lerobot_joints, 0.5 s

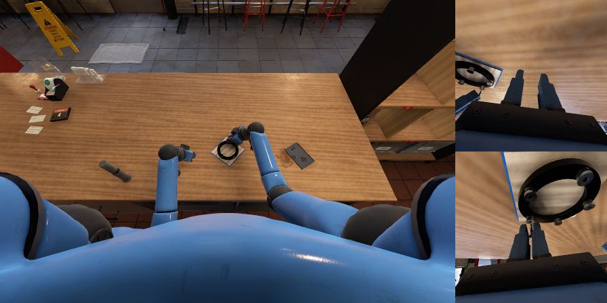R joints -11 16 76 28 -69 -54, 593 -14 59, 30 51 -81, -87 50 -1, 11. L joints 3 -7 110 11 -78 -23, 485 195 75, 43 -16 -89, 34 94 0, 28. Torso joints 699. Base. Head 0 62. Camera 95 0 846, 47 0 -88, 0 -100 0
{"right_j1.pos": -11.3, "right_j2.pos": 16.2, "right_j3.pos": 75.9, "right_j4.pos": 27.9, "right_j5.pos": -69.0, "right_j6.pos": -53.7, "right_grip.pos": 11, "left_j1.pos": 2.7, "left_j2.pos": -6.9, "left_j3.pos": 109.9, "left_j4.pos": 10.6, "left_j5.pos": -78.4, "left_j6.pos": -22.6, "left_grip.pos": 30, "t1.pos": 699.0, "forward.pos": 0.0, "left.pos": 0.0, "turn_left.pos": 0.0, "pan.pos": 0.0, "tilt.pos": 62.1}

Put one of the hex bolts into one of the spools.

{"right_j1.pos": -11.3, "right_j2.pos": 16.3, "right_j3.pos": 75.2, "right_j4.pos": 27.9, "right_j5.pos": -68.5, "right_j6.pos": -54.0, "right_grip.pos": 0, "left_j1.pos": 2.7, "left_j2.pos": -6.9, "left_j3.pos": 109.9, "left_j4.pos": 10.6, "left_j5.pos": -78.4, "left_j6.pos": -22.7, "left_grip.pos": 30, "t1.pos": 699.0, "forward.pos": 0.0, "left.pos": -0.1, "turn_left.pos": 0.0, "pan.pos": 0.1, "tilt.pos": 62.2}
